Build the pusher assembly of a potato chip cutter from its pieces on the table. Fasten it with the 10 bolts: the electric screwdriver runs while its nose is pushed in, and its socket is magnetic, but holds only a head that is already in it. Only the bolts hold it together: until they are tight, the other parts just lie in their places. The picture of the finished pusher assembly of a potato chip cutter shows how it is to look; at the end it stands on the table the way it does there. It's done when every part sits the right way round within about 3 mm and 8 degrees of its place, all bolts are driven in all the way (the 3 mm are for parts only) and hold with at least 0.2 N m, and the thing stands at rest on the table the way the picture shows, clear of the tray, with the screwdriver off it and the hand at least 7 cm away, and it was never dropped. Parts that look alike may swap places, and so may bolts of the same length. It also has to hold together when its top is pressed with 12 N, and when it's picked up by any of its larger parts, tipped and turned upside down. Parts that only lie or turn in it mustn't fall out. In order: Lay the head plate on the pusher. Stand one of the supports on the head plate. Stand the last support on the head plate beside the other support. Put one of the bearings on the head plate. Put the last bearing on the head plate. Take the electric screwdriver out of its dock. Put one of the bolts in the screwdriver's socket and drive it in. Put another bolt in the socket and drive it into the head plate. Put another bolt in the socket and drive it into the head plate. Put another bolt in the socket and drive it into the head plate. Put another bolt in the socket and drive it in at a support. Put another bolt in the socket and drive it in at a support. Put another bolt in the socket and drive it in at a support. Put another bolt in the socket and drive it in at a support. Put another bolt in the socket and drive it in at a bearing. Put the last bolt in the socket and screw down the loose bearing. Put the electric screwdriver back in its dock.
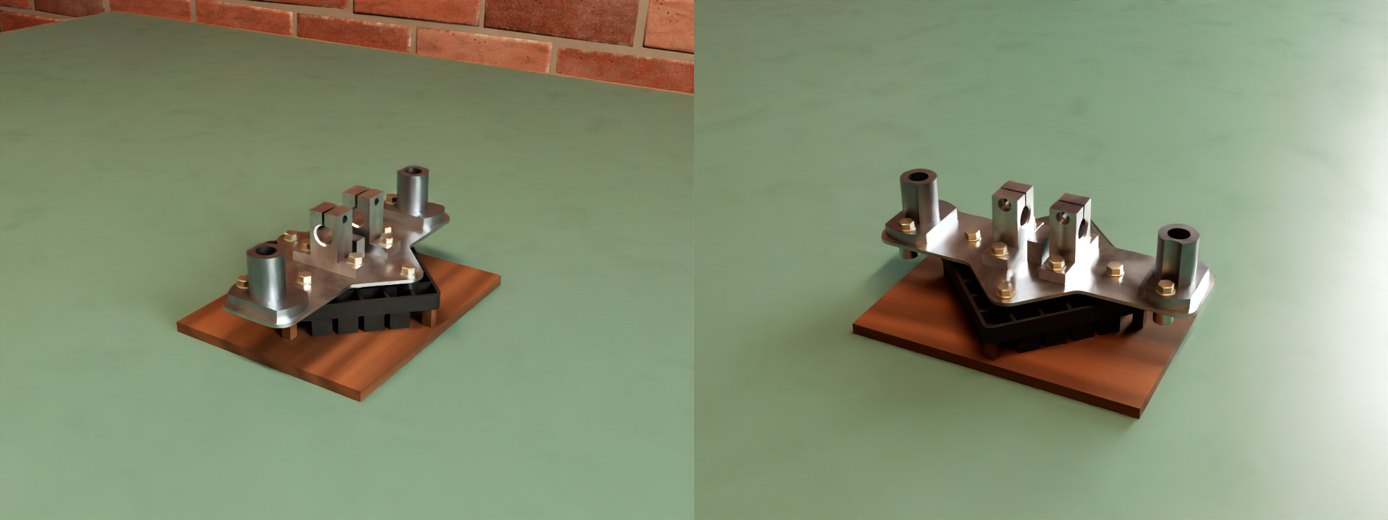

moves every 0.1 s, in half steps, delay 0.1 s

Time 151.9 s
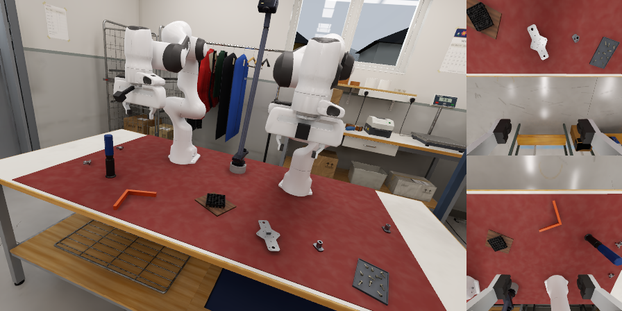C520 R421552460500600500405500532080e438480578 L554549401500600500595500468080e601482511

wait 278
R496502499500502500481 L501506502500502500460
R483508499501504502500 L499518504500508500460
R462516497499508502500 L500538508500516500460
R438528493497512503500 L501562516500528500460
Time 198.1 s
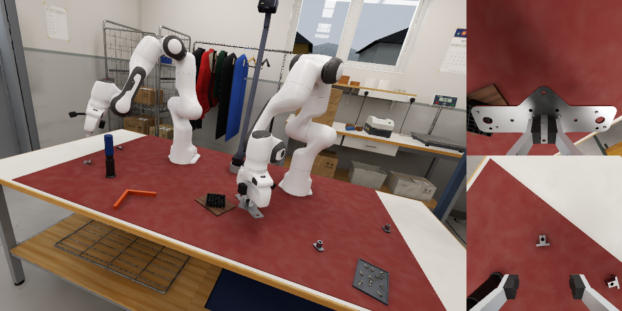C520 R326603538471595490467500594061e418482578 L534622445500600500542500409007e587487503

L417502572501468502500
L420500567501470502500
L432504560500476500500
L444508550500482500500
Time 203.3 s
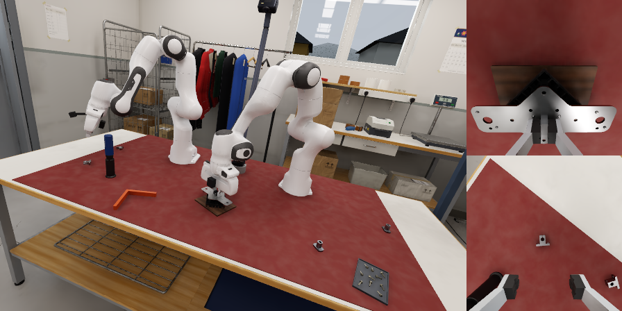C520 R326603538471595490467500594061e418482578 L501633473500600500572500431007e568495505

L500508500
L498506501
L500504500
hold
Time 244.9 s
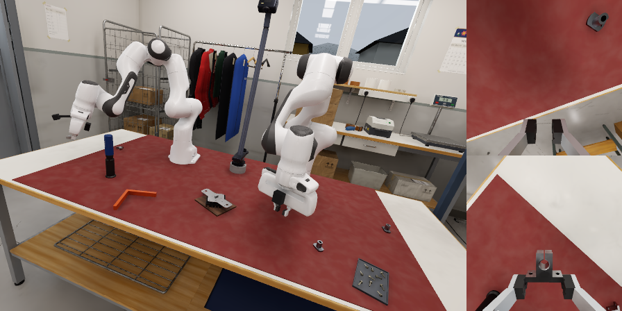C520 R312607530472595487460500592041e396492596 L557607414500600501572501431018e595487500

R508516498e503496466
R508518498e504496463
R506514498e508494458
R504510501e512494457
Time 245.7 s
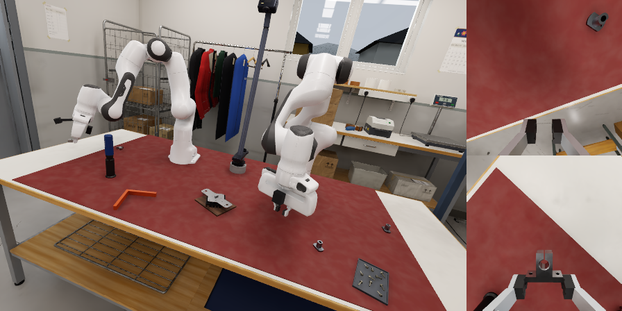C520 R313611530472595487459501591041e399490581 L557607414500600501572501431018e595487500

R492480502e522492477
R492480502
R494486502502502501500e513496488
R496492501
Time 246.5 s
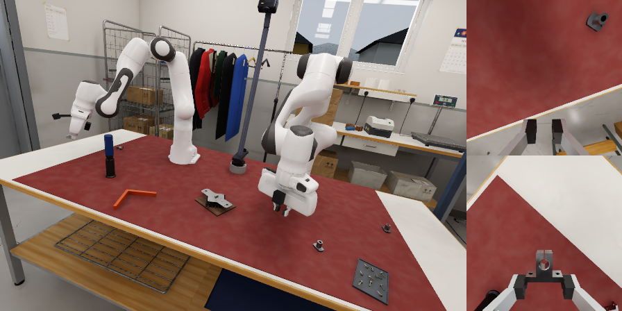C520 R311606531471595487460500592041e404488576 L557607414500600501572501431018e595487500

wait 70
R499496498
R496484495501498498500
R491466492503494497500
R486440487505490494500
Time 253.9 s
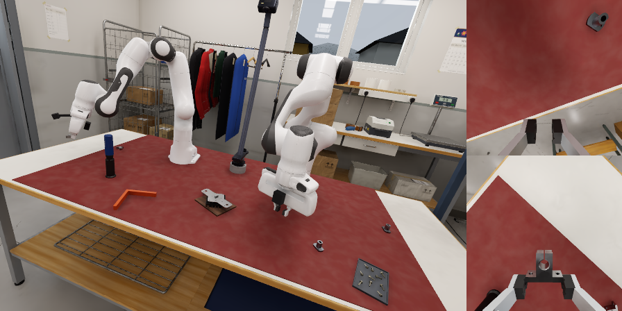C520 R311606530471595487460500592041e405487576 L557607414500600501572501431018e595487500

R480418483504488493500
R480402475505486490500
R483400470507484488500
R492408459507480488500
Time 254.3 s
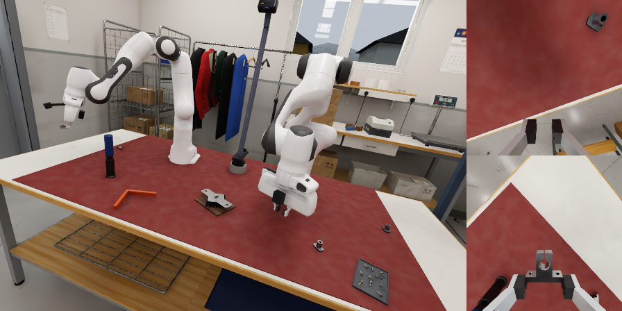C520 R308590527478597488451499587041e411485577 L557607414500600501572501431018e595487500

R506428448508476485500
R522452433508474483500
R539472420507472481500
R553488411506468479500
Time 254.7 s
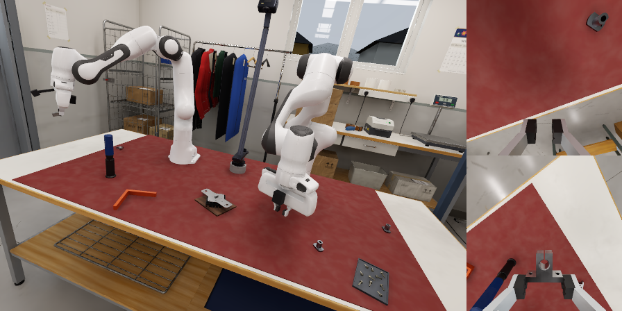C520 R308574518488599491439500579041e413484576 L557607414500600501572501431018e595487500

R561496409505468480500
R567500407503470480500
R569502409503472480500
R572502412501472481500
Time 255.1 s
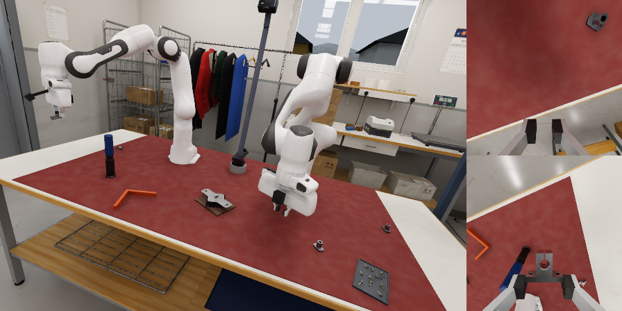C520 R322572497505600494421508561041e410486571 L557607414500600501572501431018e595487500

R576504417500474479500
R581500420499474482500
R584498423499474482500
R586496425497476482500
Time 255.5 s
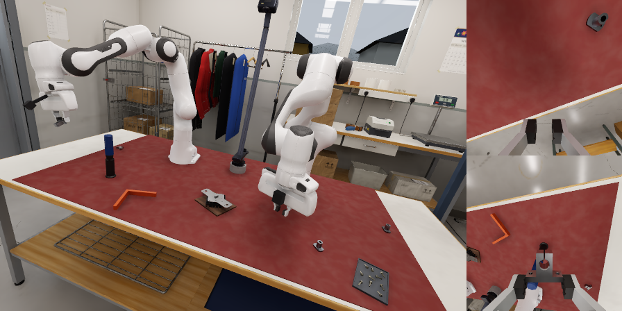C520 R338572479520598498413519545041e407489565 L557607414500600501572501431018e595487500

R588500430497476482500
R592502436495478483500e491512482
R595502439495478483500
R594502443495478483500
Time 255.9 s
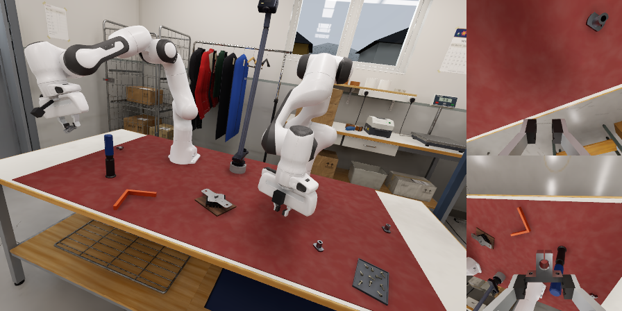C520 R355572466531595500409529530041e405491560 L557607414500600501572501431018e595487500

R598500444494478481500
R600500450492478481500
R604498455492480481500
R605498459491480482500
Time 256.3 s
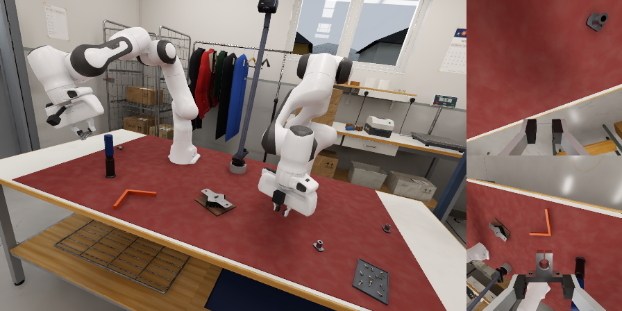C520 R378572453544590503411543511041e405494556 L557607414500600501572501431018e595487500

R605498461491480482500
R606500465491480482500
R610500470490480480500
R613498473488480481500
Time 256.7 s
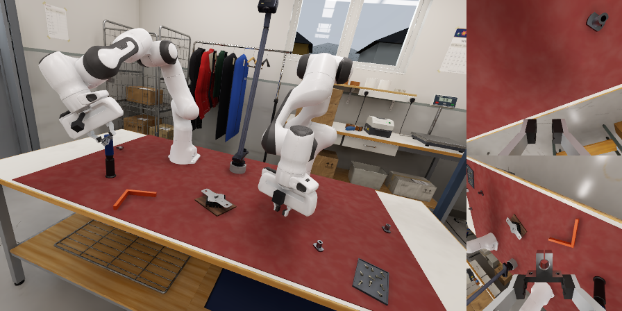C520 R398572446553584505416554497041e407495552 L557607414500600501572501431018e595487500

R616498476488480481500
R616498483487480479500e501506489
R611498488485480477500
R610496493485480477500
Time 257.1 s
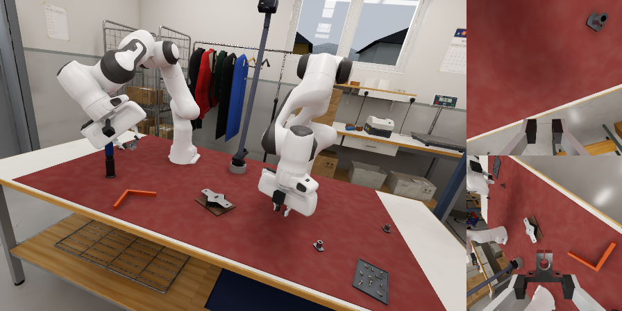C520 R422572440564577508426564480041e408496549 L557607414500600501572501431018e595487500

R613496496483480478500 L500500500
R613498502483482476500 L498500501
R610500507480482475500 L493498504502498501500
R603504511480482475500 L476492509509496508500
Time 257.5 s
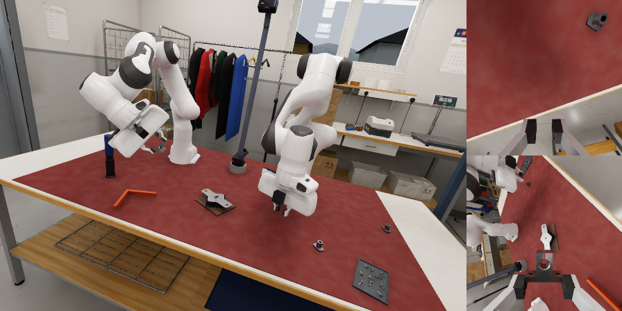C520 R450571440576564511444572459041e410496547 L557607414500600501572501431018e595487500

R589512513483484476500 L452484514518492518520
R569520515486488481500 L427476521530486525500
R548530515487492485500 L408472529538482530500
R530538516490496488500 L396468535546480535500
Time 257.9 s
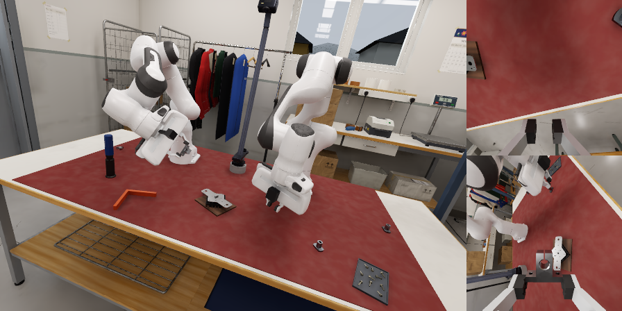C520 R467572442583554513461574445041e409498545 L550605416491599509575513435019e594487499

R516546518493496492500 L394464537548480536500
R511548518494496493500 L396462543552482535500
R513546517494496493500 L400458548554482534500
R515546516494496493500e478522488 L403460553556482534500e481520472
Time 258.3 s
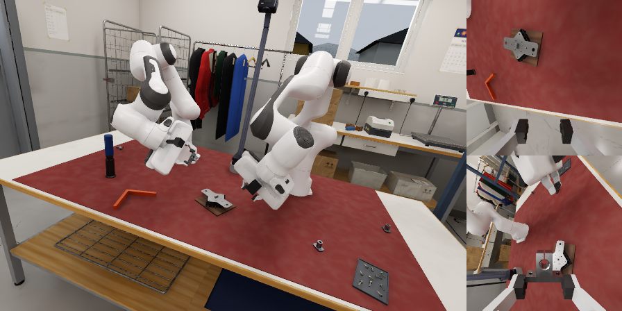C520 R474582446587547513470573438041e406501543 L525597424461583540574554460038e591490494

R517544514494498493500 L408462556555486530500
R519544515494498493500 L412472557549490525500
R525540515494496495500 L423484552540492522500
R531538514497498497500 L439498547527494515500
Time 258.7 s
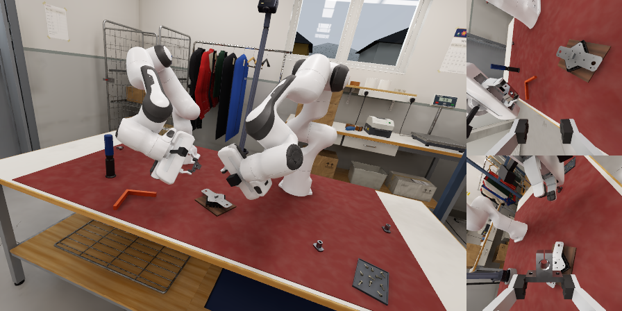C520 R478591449589543513475571434041e402505540 L506589435441554560563577492038e588494489

R534530509 L457510540515496508500
R529518506499500498500 L471512529
R520510505 L483512520
hold
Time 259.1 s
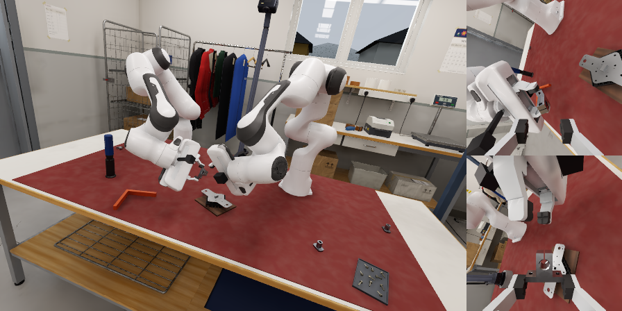C520 R484598452590542514477571433041e402509536 L495590444436541565557582505038e585496487

R504500501 L499502502
hold
hold
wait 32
L500500500499502502494
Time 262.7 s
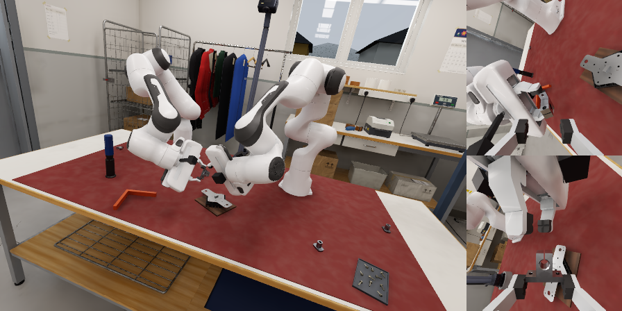C520 R485598452590541514478571433041e402509536 L494591445436541565557582504038e584496487

L498502501490506509500
L496504501481512520500
L495504504470522532500
L496506501462526540500
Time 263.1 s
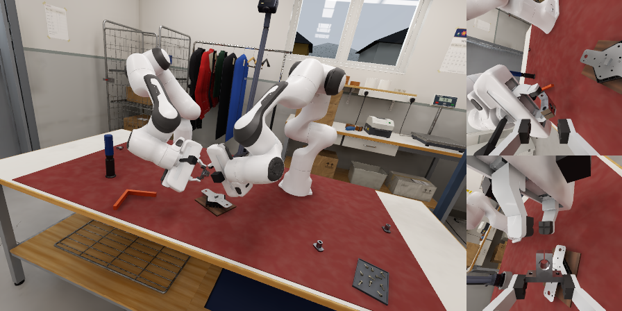C520 R485598452590541514478571433041e402509536 L494592445436541565548587492032e584497487

L494506502457528544500
L494508502455528546500
L492508502455530546500
L494508502459528543500
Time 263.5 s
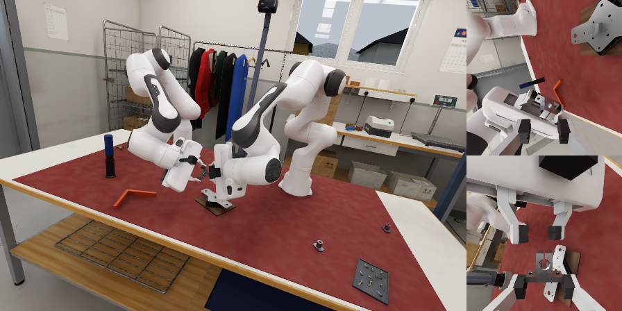C520 R485598452590541514478571433041e402509536 L493593445436541565512589456032e584497486

L491508505462526540500
L490510507468520534500
L488510510481512520500
L486510515492506509500
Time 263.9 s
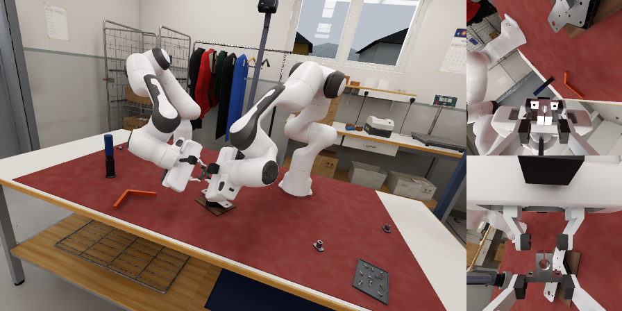C520 R485598452590541514478571433041e402509536 L491595447436541565480573435032e584499484

L486510515
L489508514500500500500
L494504508
L495500506
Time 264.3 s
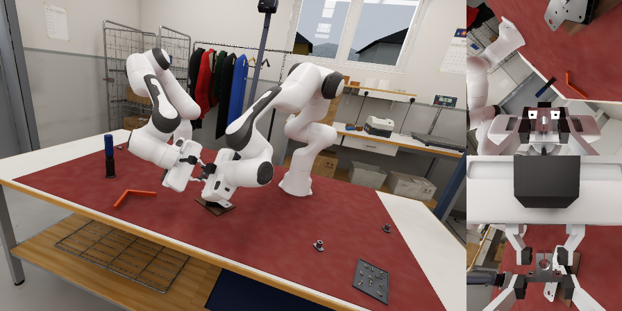C520 R485598452590541514478571433041e402509536 L488597449437541566477571434032e583499484

L497500503
hold
hold
L500500500500500500468
hold
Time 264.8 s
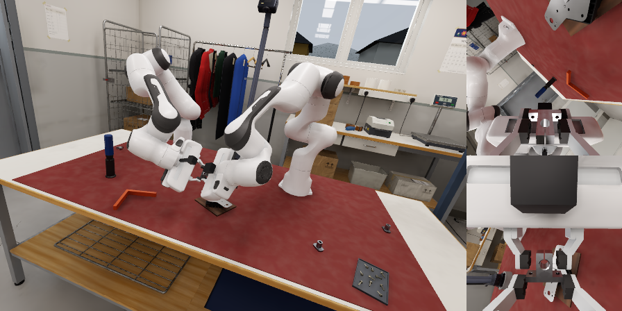C520 R485598452590541514478571433041e402509536 L488597450437541566477571434032e582499485

hold
hold
hold
hold
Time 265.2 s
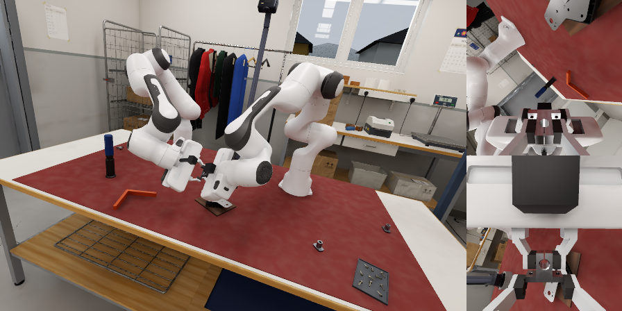C520 R485598452590541514478571433041e402509536 L488597450437541566477571434017e582499485

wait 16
R499500498500500500518
hold
hold
hold
hold
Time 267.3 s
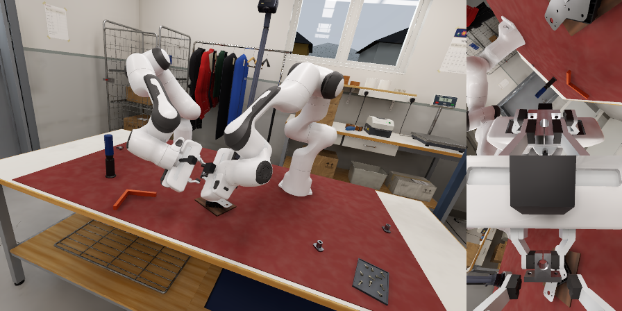C520 R485598452590541514478571433059e402509536 L488597450437541566477571434017e582499485

hold
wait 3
R494496500
R485494498
R470488496
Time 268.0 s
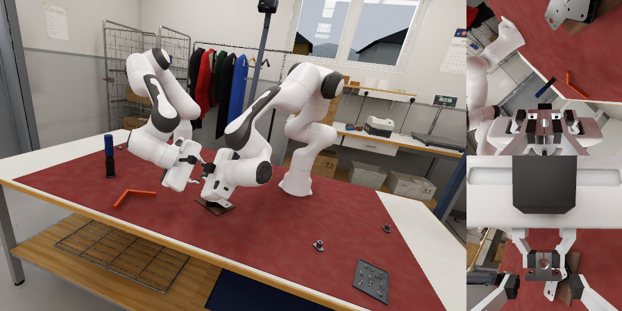C520 R484598452590541514478571433059e402509536 L488597450437541566477571434017e582499485

R457482496
R457480494
R467484495
R484490496
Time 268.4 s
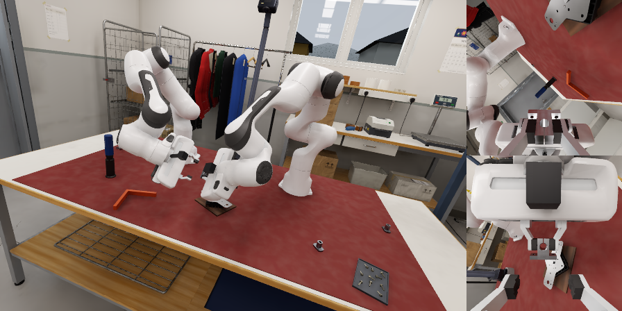C520 R477594451590541513478571433059e401507539 L488597450437541566477571434017e582499485

hold
R500500500
hold
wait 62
R494492500 L500502500500496494500
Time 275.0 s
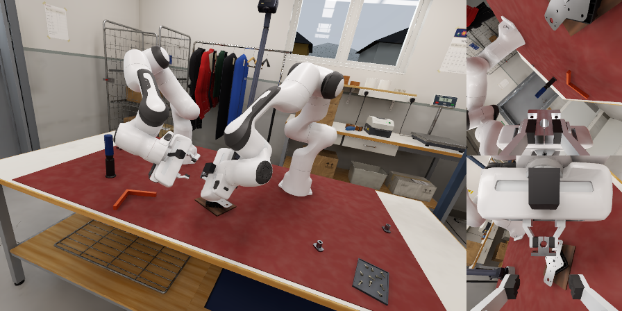C520 R475594450590541514478571433059e400507540 L488597450437541566477571434017e582499485

R485480498 L502506501502494487500
R477458492499500502500 L504510507507488475500
R471440486499500504505 L509518510510482464500
R465428475498502509500 L508520512509476454500
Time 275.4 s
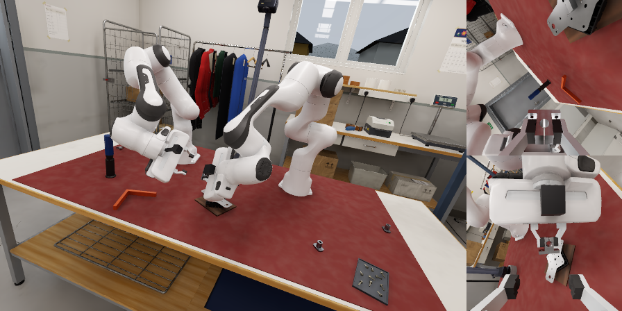C520 R472587449590542513477570433059e401505542 L488599451438547563492576436017e582498486

R460428464498504513500 L510522512510472447500
R449436463498504515500 L510524514510468447500
R434452467499504517497 L512524513508466448500
R414474477497504518500 L511524516508462450500
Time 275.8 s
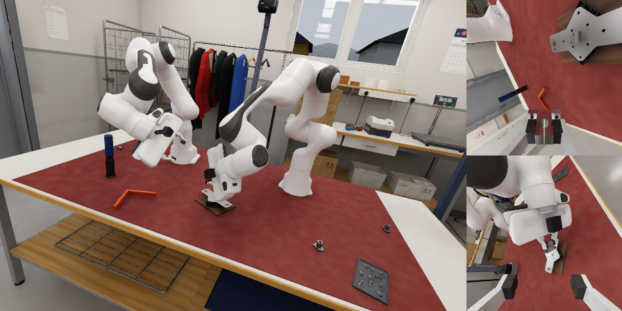C520 R464574443586550511470567432064e405499546 L490603453445562556529577444017e581495492

R402490487496504516500 L509524516506460450500
R390502495498504513500 L511526516505458453500
R387502500497504511500 L508524514502458456500
R387502504497504511500 L510524514500456456500
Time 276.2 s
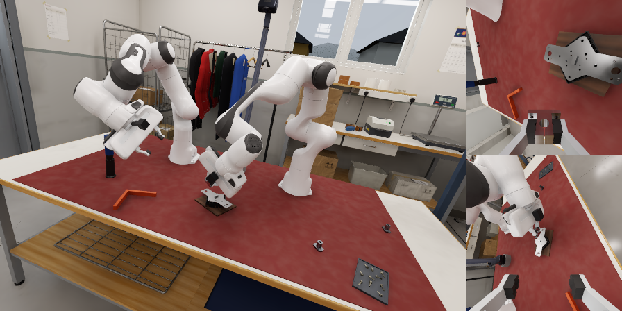C520 R441571440580560506459561432061e404498549 L493609456457579544574559467017e579493498

R390502507497502511500 L511524516500454456500
R391504511499502511500 L511524516498450459500
R392504517499502511500 L511526516495450462500
R392502523499504511500 L510524514494448464500
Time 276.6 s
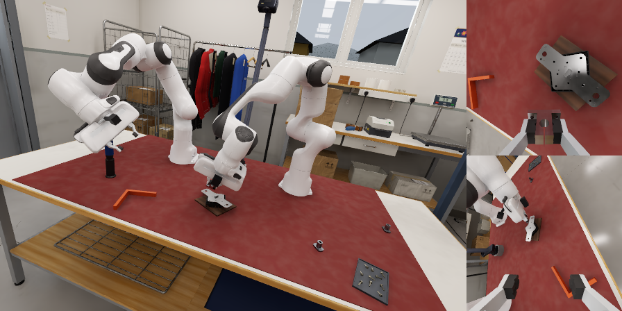C520 R417572441575566503453556432061e400499551 L495614459470590531595532498017e577492502

R393500527498504509500 L510524514492448467500
R393498532498502509500 L510524512489446468500
R391498534498502509500 L513526515487446470500
R395500539500502508500e475508520 L513526517488450474500
